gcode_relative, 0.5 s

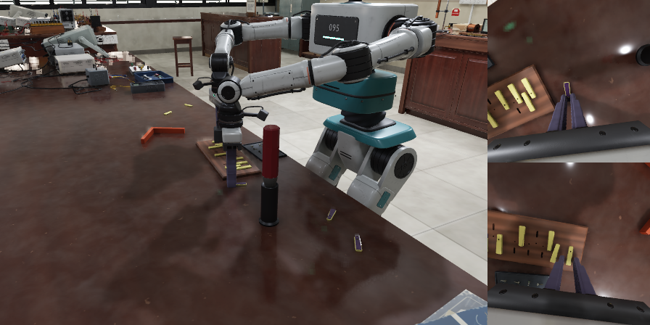R 483 -158 29, 0 0 -100, -11 -99 0, 23. L 600 144 13, 0 0 -100, 40 92 0, 10. Base. Camera 1022 988 489, -44 -80 -40, -88 48 0

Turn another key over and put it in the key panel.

T1 G91 G1 X-5.2 Y11.8 Z40.2 A-0.2 B-1.4 C13.7 S22.8
T2 G91 G1 X-1.0 Y-0.5 Z17.7 A0.0 B0.0 C0.0 S0.0
